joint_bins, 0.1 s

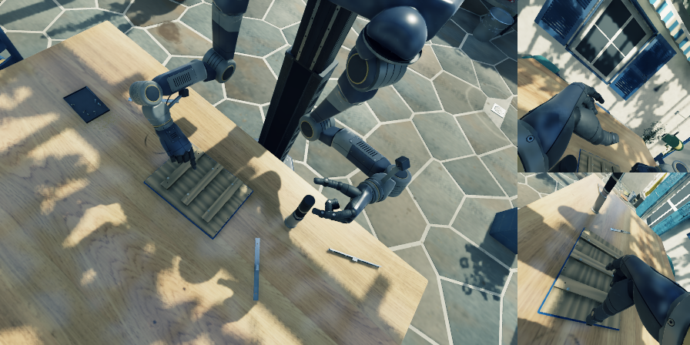R joints 15 11 -14 91 40 -96 -78, 402 -113 94, 0 0 -100, 11 99 0, 71, tips 15 -12 123, 15 104 124, 6 44 74, -10 40 66, -21 39 59. L joints 63 -5 10 112 96 -97 7, 343 303 345, 47 -88 -7, -87 -46 -16, 48, tips 16 -2 125, 15 -86 125, 6 -44 75, -10 -40 67, -21 -39 59. Torso joints 659. Base. Camera 660 253 907, -42 -15 -89, -63 76 17

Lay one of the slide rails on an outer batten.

128 128 128 128 128 128 128 189 128 128 128 128 128 128 128 128 128 128 128 128 128 128 128 126 146 127 119 111 121 119 92 128 125 128 128 130 128 128 128 128 128 128 128 128 128 128 128 128 128 128
